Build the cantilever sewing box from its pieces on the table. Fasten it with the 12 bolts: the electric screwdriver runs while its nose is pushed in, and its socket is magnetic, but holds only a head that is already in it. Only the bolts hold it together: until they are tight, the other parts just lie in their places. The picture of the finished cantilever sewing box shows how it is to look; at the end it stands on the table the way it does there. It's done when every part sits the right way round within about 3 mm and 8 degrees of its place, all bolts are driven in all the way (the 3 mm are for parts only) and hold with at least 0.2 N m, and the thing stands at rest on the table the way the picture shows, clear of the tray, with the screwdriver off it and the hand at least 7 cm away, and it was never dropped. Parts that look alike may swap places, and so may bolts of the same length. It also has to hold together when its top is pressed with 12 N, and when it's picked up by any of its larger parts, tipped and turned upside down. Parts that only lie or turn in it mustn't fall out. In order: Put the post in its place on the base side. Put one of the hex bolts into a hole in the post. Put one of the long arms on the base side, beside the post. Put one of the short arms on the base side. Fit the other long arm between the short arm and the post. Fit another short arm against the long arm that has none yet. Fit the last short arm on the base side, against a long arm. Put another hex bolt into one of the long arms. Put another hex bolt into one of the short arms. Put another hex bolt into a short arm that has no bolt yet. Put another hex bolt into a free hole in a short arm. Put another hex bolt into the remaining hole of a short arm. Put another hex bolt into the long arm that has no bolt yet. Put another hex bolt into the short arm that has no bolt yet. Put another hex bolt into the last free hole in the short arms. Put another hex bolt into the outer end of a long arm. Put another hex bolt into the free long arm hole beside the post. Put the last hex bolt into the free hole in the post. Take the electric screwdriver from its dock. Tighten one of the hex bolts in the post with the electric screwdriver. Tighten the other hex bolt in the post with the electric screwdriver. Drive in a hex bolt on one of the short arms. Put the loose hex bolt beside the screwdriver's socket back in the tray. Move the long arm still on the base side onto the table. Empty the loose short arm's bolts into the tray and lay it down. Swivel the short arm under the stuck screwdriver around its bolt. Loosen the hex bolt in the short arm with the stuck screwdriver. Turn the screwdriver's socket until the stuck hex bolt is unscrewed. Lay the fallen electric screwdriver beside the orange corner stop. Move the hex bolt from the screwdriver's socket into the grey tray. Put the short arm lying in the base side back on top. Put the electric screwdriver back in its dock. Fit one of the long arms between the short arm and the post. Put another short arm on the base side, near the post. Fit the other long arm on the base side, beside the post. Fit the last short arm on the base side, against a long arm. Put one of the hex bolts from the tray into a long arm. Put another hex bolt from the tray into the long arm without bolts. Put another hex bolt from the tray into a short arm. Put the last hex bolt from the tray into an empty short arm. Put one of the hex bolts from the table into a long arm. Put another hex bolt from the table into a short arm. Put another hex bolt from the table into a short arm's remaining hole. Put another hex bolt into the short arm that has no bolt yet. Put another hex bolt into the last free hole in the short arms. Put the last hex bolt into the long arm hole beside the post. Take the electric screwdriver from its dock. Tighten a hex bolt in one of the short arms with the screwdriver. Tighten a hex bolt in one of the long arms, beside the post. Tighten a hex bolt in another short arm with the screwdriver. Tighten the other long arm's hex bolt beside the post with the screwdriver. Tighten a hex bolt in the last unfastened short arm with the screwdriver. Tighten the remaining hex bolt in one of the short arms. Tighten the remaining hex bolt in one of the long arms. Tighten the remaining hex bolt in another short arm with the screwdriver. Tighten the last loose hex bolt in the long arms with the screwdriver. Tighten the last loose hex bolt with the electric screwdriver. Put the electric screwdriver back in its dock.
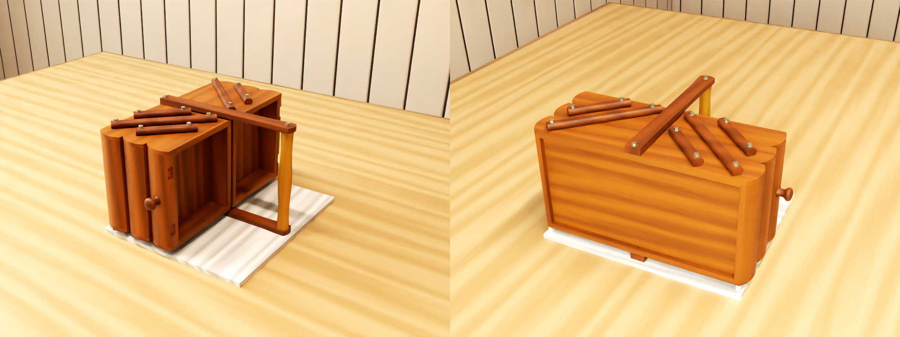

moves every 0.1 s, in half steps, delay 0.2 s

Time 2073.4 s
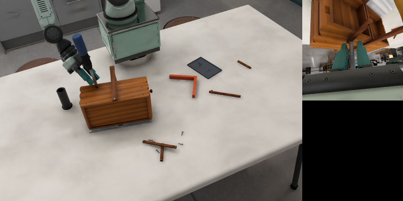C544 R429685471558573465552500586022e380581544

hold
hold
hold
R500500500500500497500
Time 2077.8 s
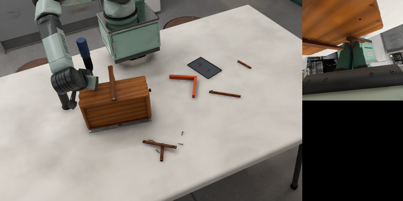C544 R429685471514568572403496522010e403605497

hold
R501502499497506500500
R500502497489520500500
R499500499487530498500
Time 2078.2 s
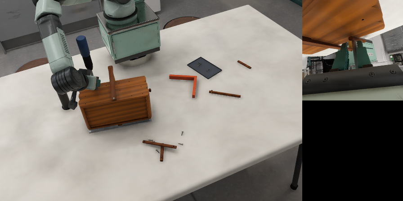C544 R429685470516569571403498524022e403605497

R499498499492532500500
R500500500497532500500
R499500501499534499500
R499500501500534500500
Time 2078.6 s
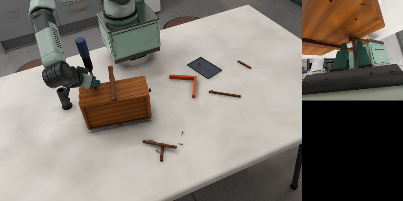C544 R429685470531573561411500545022e397601503

R500500500500532500500
R499500501500532500500
R499500501500534500500
R500498500500534500500
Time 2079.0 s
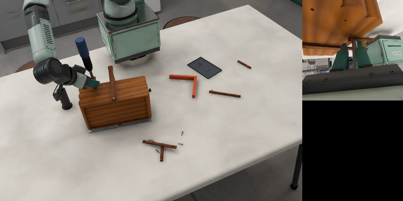C544 R429685470545573551425500566022e392599508

R500498500500532500500
R499500501499532499500
R499500501499532499500
R499500501500532500500
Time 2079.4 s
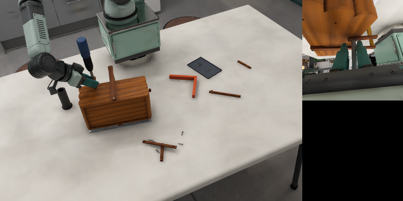C544 R429685470557573538445500583022e388596515

R500500500500532500500
R500500500500532500500
R499500501500532500500
R499500501500534500500
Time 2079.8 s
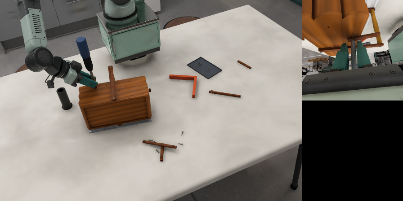C544 R429685470564573523466500594022e385593521

R500500500500534500500
R500500500500532500500
R499498501500532500500
R499498501500532500500
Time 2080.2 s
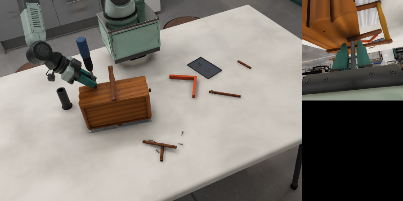C544 R429686470568573506491500600022e383589528

R501500501500532500500
R501500501500532500500
R500500503500534500500
R499500501499532499500
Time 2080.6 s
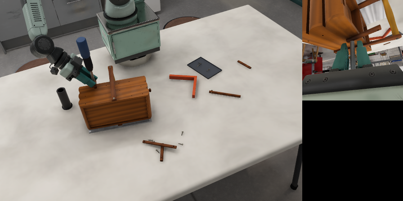C544 R429685471567573489516500599022e381585535

R500500500499532499500
R500500500500532500500
R501500501500534500500
R501500501500528500500
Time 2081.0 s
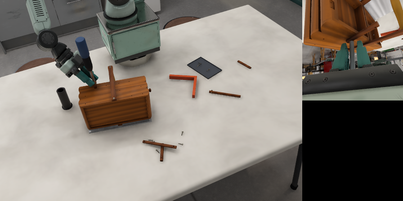C544 R429685471563573473540500592022e380583541

R500498500500514500500
hold
R499500501
R499502501500500500500
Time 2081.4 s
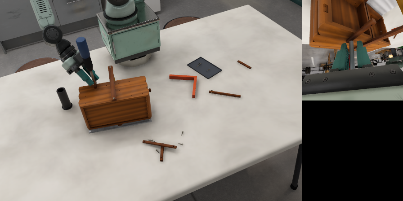C544 R429685471559573465551500586022e379582545

Re506494495
hold
hold
hold
